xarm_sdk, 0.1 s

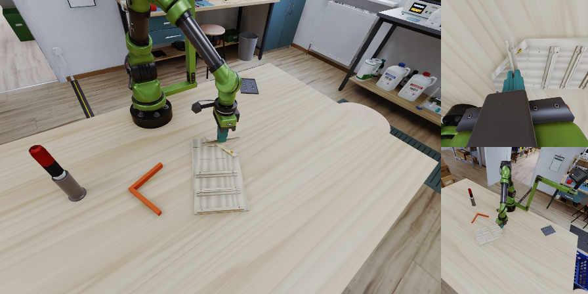R 330 124 82, 0 0 -100, 94 -34 0, 3. Camera 703 -203 584, -50 44 -74, 59 80 8
arm.set_servo_cartesian([330.4, 124.1, 82.1, -179.8, 0.0, 70.2])
arm.set_gripper_position(27)

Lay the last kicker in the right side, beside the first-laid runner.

arm.set_servo_cartesian([358.4, 87.6, 68.1, -179.8, 0.0, 63.2])
arm.set_gripper_position(0)
